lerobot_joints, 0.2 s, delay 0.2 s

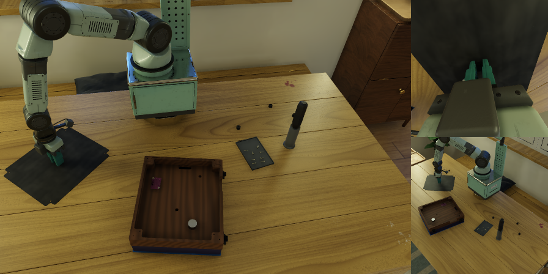R joints 57 58 -4 108 13 15 -28, 223 -418 15, 0 0 -100, -69 -72 0, 16. Camera 1063 -76 973, -66 17 -73, 20 98 5
{"j1.pos": 57.2, "j2.pos": 57.9, "j3.pos": -3.8, "j4.pos": 107.7, "j5.pos": 13.1, "j6.pos": 14.7, "j7.pos": -28.2, "grip.pos": 18}

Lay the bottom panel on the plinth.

{"j1.pos": 57.1, "j2.pos": 57.6, "j3.pos": -3.8, "j4.pos": 107.9, "j5.pos": 13.1, "j6.pos": 14.9, "j7.pos": -28.2, "grip.pos": 0}
